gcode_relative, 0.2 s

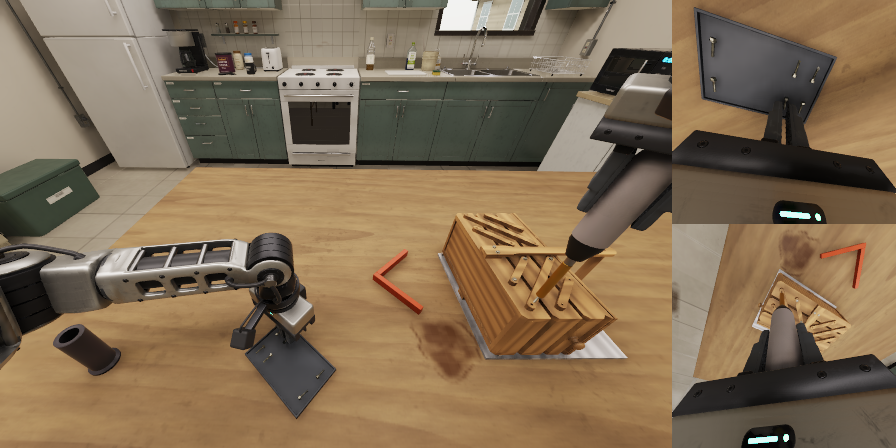R 353 -303 333, 9 -9 -99, 71 71 0, 35. L 362 100 22, 0 0 -100, 60 80 0, 7. Base. Camera 126 2 486, 78 2 -62, 2 -100 0

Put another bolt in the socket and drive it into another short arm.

T1 G91 G1 X0.6 Y-0.6 Z-2.1 A0.0 B0.0 C0.0 S25.8
T2 G91 G1 X0.1 Y0.7 Z-4.0 A0.0 B0.0 C0.0 S8.6
